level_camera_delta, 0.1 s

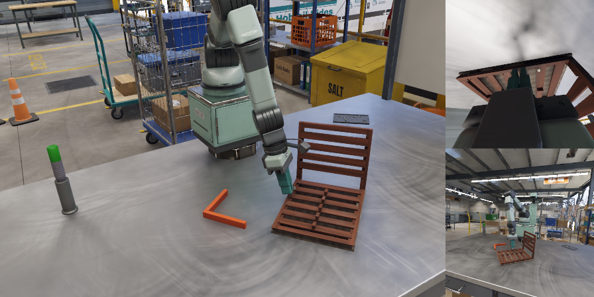R 155 611 949, 24 96 -10, 40 0 92, 6. Camera 656, -3 44 90, 100 6 0

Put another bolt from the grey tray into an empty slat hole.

R502502499500500500498
